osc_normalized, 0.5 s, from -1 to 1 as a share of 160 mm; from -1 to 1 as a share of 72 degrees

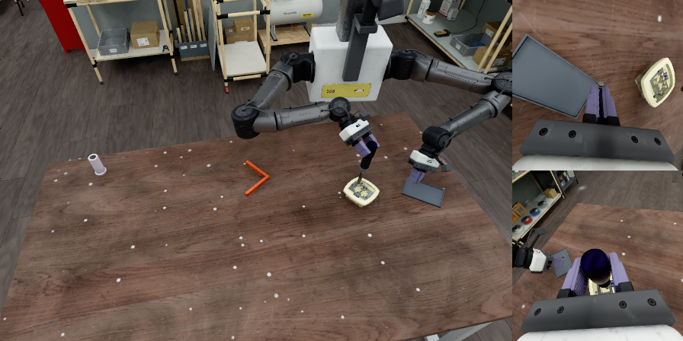R 498 -7 1023, 71 55 -43, 61 -79 0, 37. L 482 214 836, 44 -32 -84, -7 -94 32, 3. Base. Camera 1287 -385 1824, -66 -1 -75, 1 100 -2

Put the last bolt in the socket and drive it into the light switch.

[0.018, 0.451, -0.020, 0.001, -0.004, 0.025, 0.42, 0.104, -0.117, 0.064, -0.170, -0.424, -0.193, 0.99, 0.000, 0.000, 0.000]
